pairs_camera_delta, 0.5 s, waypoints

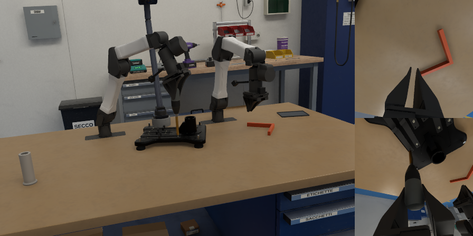R -9 -93 1396, 42 91 3, 49 -25 84, 37. L 333 -41 1521, 6 96 26, 90 -17 41, 12. Camera 1251, -6 -96 -26

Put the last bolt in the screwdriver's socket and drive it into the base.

R: position x=-2 y=-3 z=+2 rotation rx=+0.2 ry=-0.3 rz=+0.4 grip=-10
